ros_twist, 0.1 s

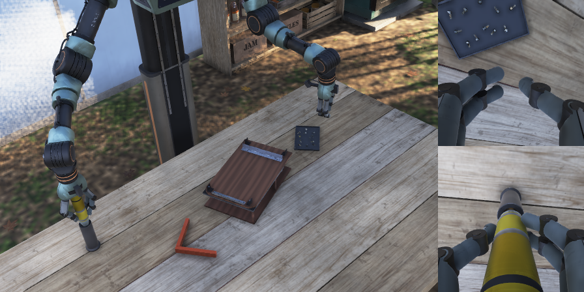R 401 -658 916, 0 0 -100, -15 99 0, 24, tips 0 -22 145, 12 19 146, -12 19 146. L 539 293 893, -5 15 -99, -35 92 16, 16, tips 0 17 146, 12 -16 147, -12 -16 147. Base. Camera 1556 -925 2012, -64 44 -63, 62 78 -8

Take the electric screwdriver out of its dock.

right_twist: {linear: {x: -0.003, y: 0.005, z: 0.115}, angular: {x: 0.00, y: 0.00, z: 0.00}}
right_gripper: {position: 0.009}
right_thumb: {thumb_x: 0.000, thumb_y: 0.000, thumb_z: 0.000}
right_index: {index_x: 0.000, index_y: 0.000, index_z: 0.000}
right_middle: {middle_x: 0.000, middle_y: 0.000, middle_z: 0.000}
left_twist: {linear: {x: 0.000, y: 0.000, z: 0.000}, angular: {x: 0.00, y: 0.00, z: 0.00}}
left_gripper: {position: 0.016}
left_thumb: {thumb_x: 0.000, thumb_y: 0.000, thumb_z: 0.000}
left_index: {index_x: 0.000, index_y: 0.000, index_z: 0.000}
left_middle: {middle_x: 0.000, middle_y: 0.000, middle_z: 0.000}
cmd_vel: {linear: {x: 0.000, y: 0.000}, angular: {z: 0.00}}
